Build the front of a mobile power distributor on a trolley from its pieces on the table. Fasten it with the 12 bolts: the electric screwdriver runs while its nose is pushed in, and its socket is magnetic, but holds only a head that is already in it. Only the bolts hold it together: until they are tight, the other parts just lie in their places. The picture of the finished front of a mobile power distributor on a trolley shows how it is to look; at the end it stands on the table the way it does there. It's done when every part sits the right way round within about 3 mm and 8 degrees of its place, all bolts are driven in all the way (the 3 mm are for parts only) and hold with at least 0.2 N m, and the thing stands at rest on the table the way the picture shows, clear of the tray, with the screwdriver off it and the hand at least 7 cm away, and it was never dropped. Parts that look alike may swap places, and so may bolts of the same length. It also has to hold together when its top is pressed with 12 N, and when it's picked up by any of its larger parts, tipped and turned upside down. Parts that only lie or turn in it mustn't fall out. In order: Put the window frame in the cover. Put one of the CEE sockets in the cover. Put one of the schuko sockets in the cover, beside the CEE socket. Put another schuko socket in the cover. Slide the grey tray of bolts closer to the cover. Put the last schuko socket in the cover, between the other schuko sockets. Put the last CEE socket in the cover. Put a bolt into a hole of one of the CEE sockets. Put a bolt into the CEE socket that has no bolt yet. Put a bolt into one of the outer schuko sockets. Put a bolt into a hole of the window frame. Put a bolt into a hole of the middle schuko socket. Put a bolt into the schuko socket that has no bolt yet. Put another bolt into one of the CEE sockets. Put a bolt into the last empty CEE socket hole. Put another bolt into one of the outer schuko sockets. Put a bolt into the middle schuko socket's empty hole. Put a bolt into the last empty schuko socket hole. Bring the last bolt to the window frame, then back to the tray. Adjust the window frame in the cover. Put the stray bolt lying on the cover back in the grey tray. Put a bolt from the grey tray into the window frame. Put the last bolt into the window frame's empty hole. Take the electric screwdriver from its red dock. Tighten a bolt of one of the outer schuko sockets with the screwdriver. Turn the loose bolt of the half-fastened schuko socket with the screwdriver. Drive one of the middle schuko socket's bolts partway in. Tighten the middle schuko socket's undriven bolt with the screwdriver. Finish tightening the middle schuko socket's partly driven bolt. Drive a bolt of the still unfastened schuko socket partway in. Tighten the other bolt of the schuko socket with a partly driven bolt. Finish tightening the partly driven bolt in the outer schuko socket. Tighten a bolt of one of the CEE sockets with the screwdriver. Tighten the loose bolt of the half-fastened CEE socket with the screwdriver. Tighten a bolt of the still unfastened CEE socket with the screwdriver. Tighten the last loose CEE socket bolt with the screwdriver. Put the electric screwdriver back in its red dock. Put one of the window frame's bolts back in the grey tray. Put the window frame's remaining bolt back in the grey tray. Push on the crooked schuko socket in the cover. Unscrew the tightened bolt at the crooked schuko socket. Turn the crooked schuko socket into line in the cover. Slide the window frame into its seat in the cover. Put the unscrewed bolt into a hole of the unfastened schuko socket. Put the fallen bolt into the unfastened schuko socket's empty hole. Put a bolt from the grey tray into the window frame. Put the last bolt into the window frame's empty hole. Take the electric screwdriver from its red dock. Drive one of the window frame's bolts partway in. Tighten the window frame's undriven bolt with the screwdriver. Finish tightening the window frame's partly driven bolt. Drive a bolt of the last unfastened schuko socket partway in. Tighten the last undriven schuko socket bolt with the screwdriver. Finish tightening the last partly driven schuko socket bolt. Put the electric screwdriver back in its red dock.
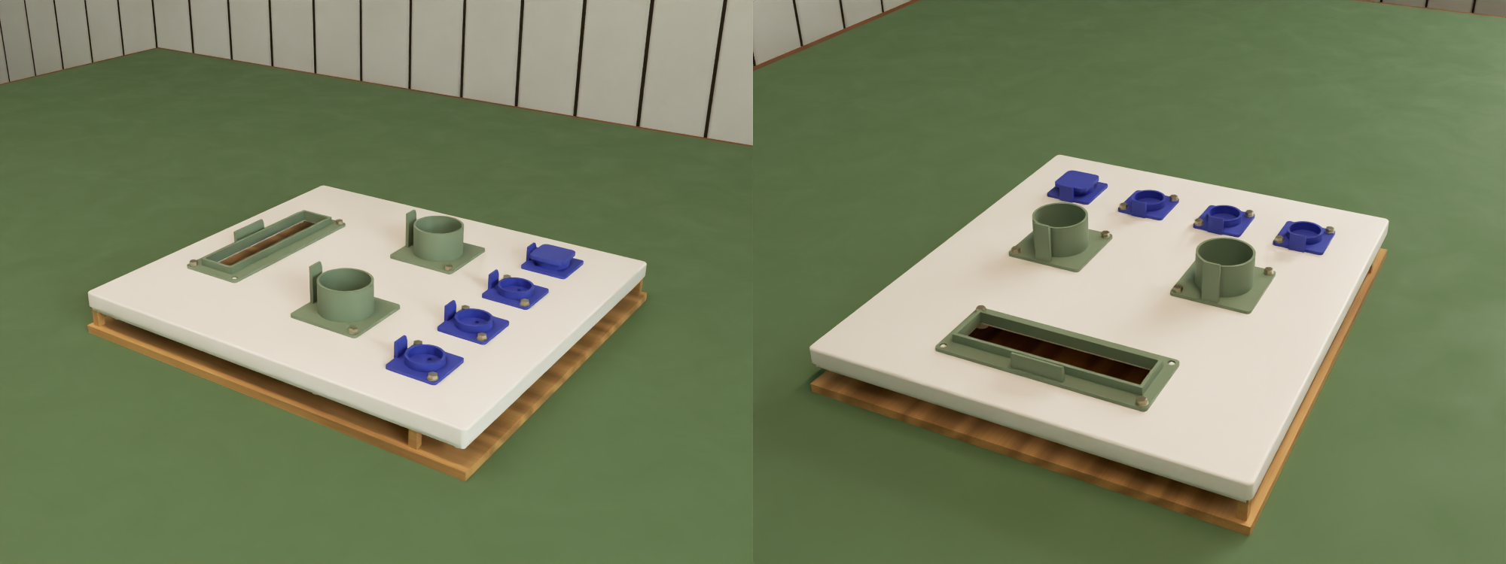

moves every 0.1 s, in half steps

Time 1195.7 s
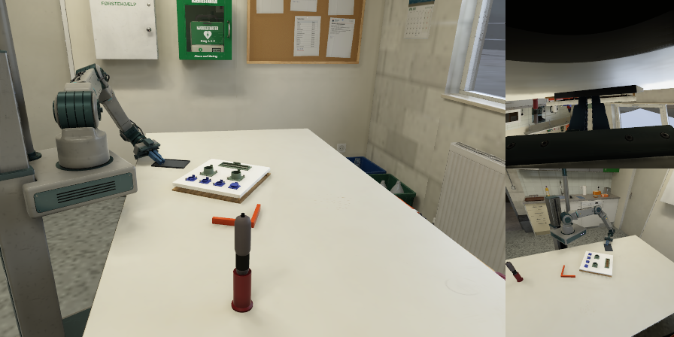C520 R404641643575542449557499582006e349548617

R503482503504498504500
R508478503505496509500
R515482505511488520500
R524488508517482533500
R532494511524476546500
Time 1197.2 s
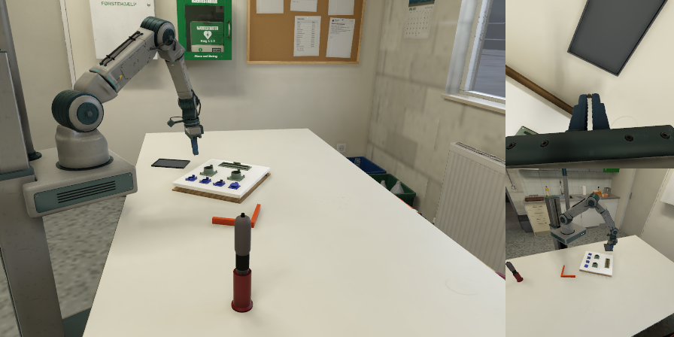C520 R441632645510599504462500592006e422506588

R602478471492430512500
R603482464488430514500
R599486460482432516500
R585494460478440518500
R568502464477450516500e553570484
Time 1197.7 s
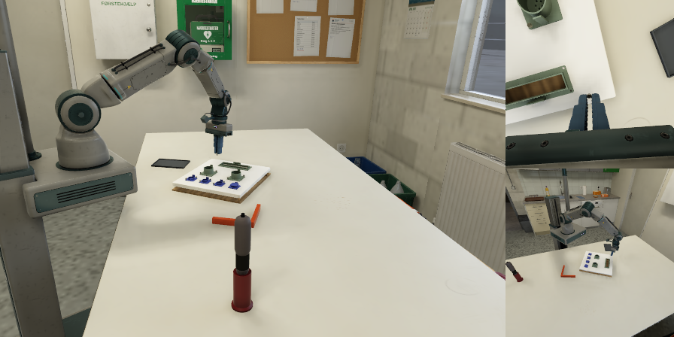C520 R468627635495599491414500551006e445517573

R545514472480464511500e550576484
R529522481486478508500e546576479
R513522491493490504500
R503518497e511528498
R499512501
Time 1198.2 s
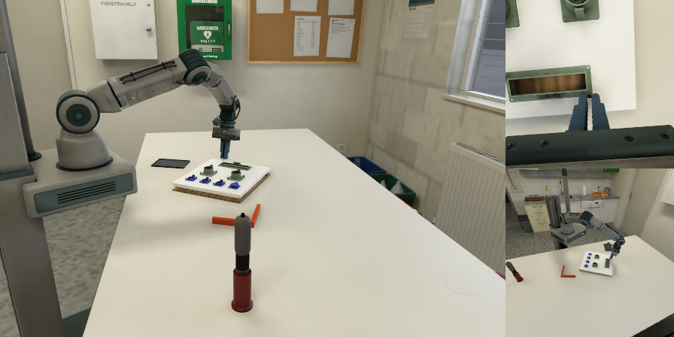C520 R473632631492598482407499538006e453532570

hold
hold
hold
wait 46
R500502500
R500506500501500499500
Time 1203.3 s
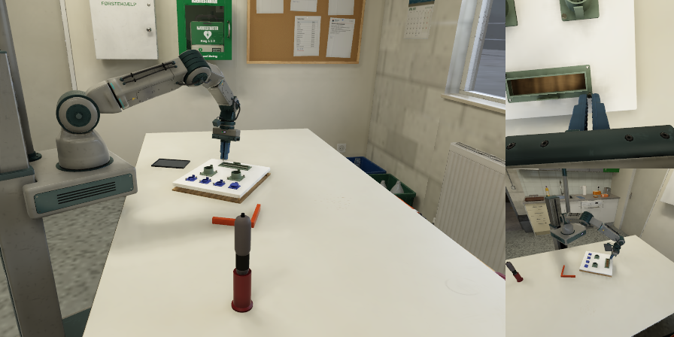C520 R473632631492598482408499538006e454533570

R500508500
R500506497501500499500
R499504499
R500504500
R499504501
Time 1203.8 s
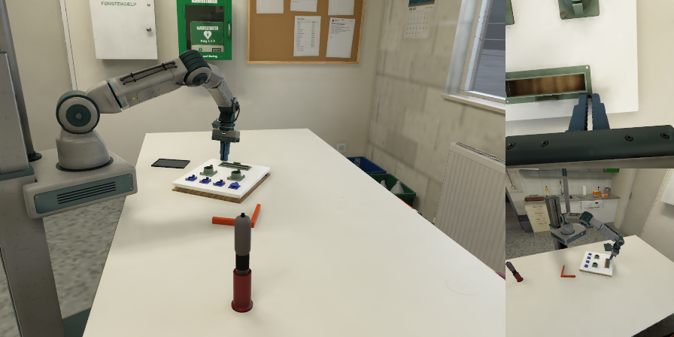C520 R473634631493598483408500538006e454533570

hold
R500500500
hold
R501500501
hold
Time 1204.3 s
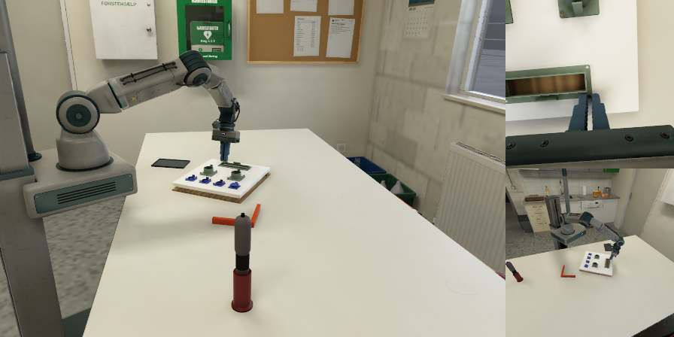C520 R473634631493598483408500538006e454533570

R500502500
R499502499
hold
hold
R500500500
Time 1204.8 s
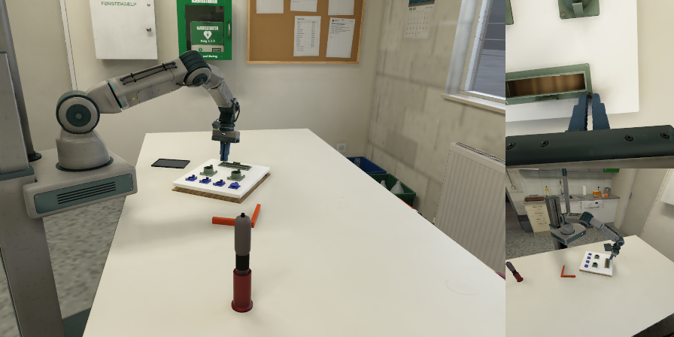C520 R473634631493598483408500538006e454533570

hold
hold
hold
R500502500
hold
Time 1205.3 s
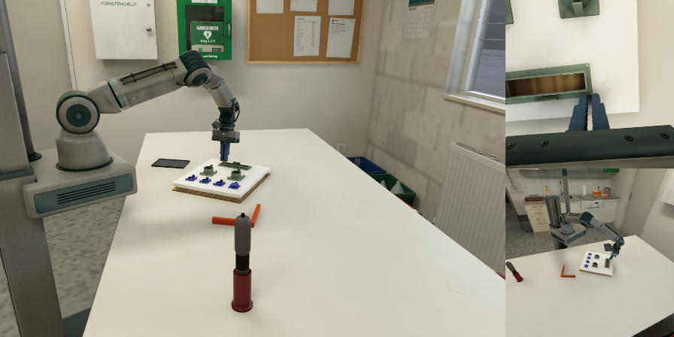C520 R473634631493598482408500538006e454533570

hold
hold
hold
hold
hold
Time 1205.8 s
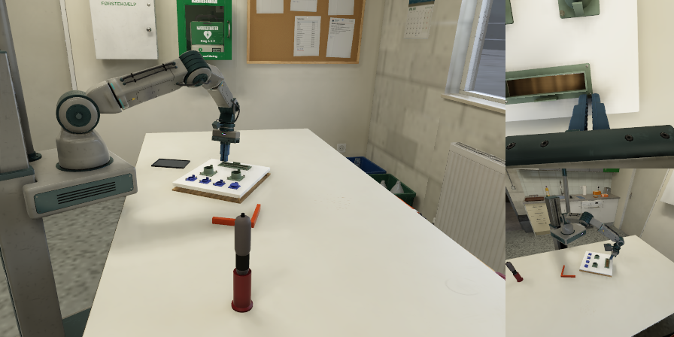C520 R473635631493598482408500538006e454533570

hold
hold
hold
hold
hold
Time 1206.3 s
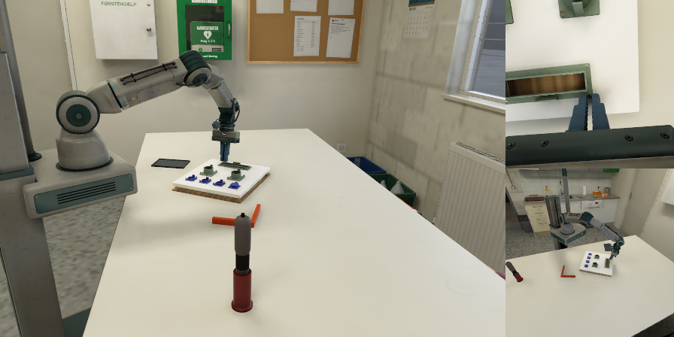C520 R473635631493598482407500538006e454533570

hold
hold
hold
hold
hold
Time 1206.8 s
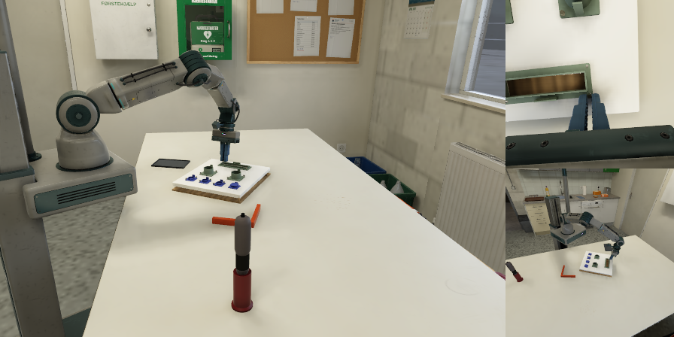C520 R473635631493598482407500538006e454533570

hold
hold
hold
hold
hold
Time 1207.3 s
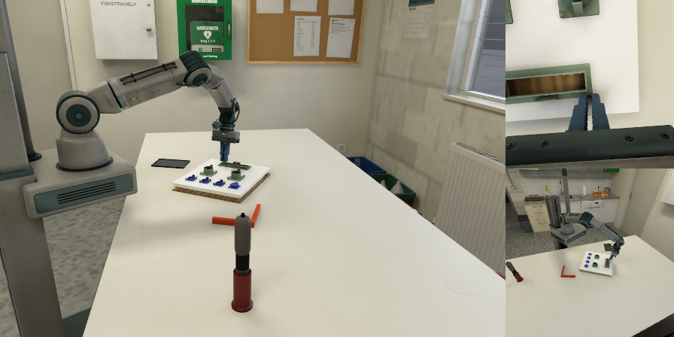C520 R473635631493598483408500538006e454533570

hold
hold
hold
hold
hold
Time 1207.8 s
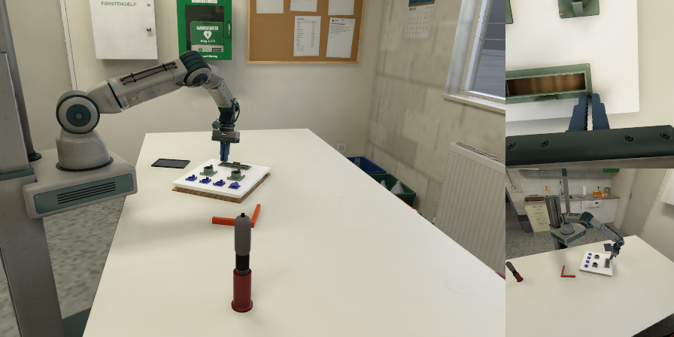C520 R473635631493598483408500538006e454533570

hold
hold
hold
hold
hold
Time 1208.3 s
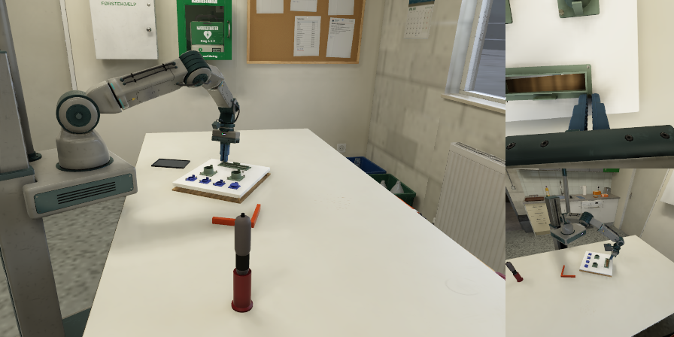C520 R473635631493598483408500538006e454533570

hold
hold
hold
hold
hold
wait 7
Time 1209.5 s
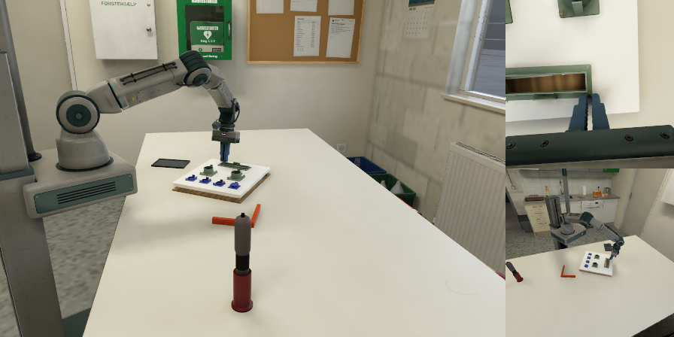C520 R473635631493598483408500538006e454533570

hold
hold
hold
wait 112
R500498500
R500494500
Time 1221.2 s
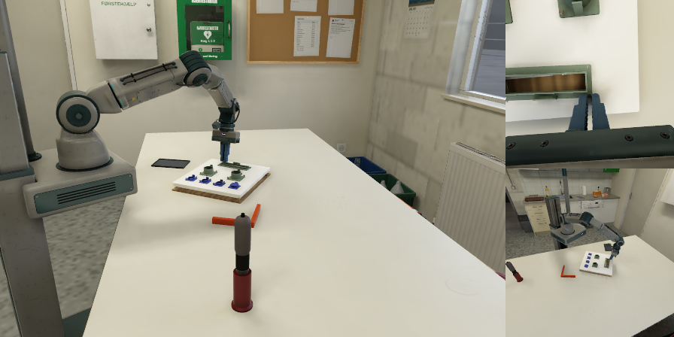C520 R473635631493598483408500538006e454533570

R500492500
R500492500
R500494500
R500494500
R500494500
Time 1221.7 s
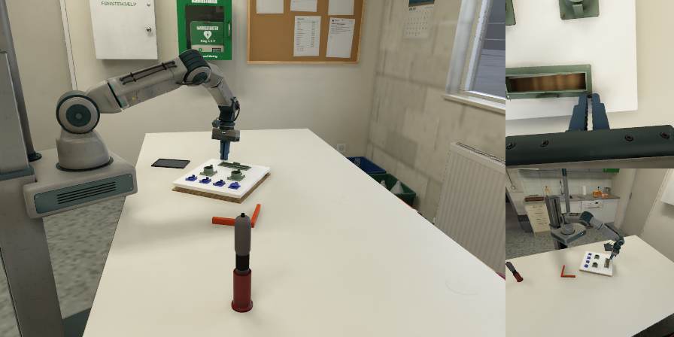C520 R473633631493598483408500538006e454532570

hold
R500498500
hold
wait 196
R501496499
R500492497
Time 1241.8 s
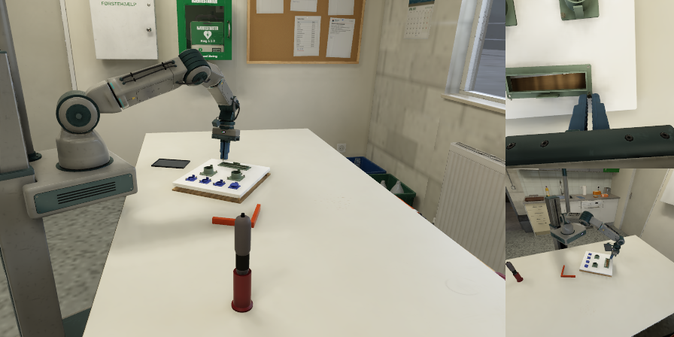C520 R473632631493598483408500538006e454532570

R500486497
R499484501501500499500
R497484514506498497500
R495486530513498496500
R489490553523496492500
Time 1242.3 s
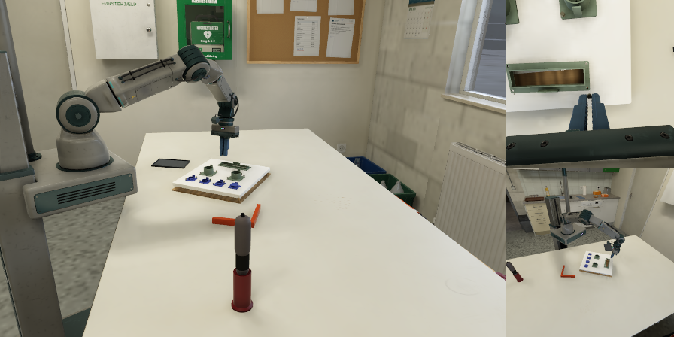C520 R473629634495599487407500537006e453529569

R482498571534494487500
R470508588545492483500
R458512596552490482500
R444512590554490482500
R435510574553490484500
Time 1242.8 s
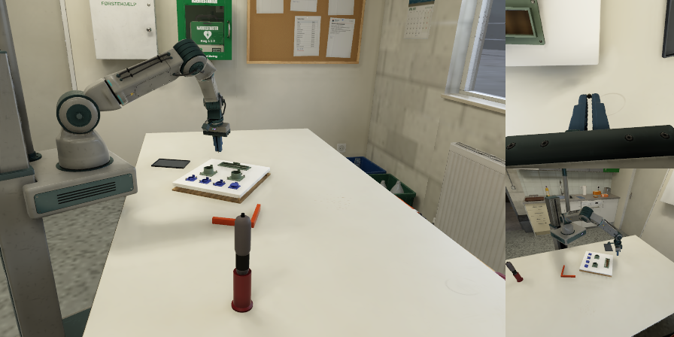C520 R464631655508597525405500530006e449523570

R443504544541492489500
R460502518526494495500
R473502506516498496500
R470506500511498498500
R460512498508496500500e402458574
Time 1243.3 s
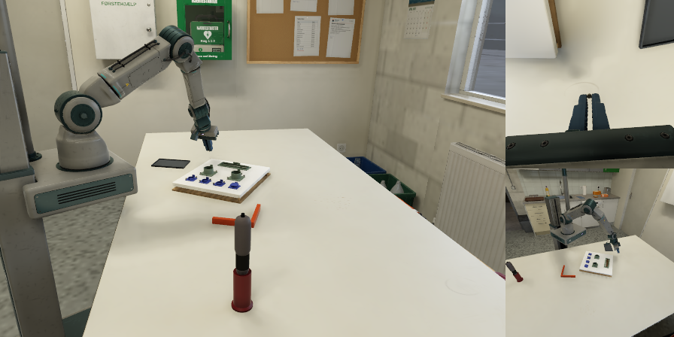C520 R453632662512587548403499526006e437513579

R472502502511496498500e379462584
R481490509514498495500
R476492506519498494500
R448500491527496494500
R424502483537494490500
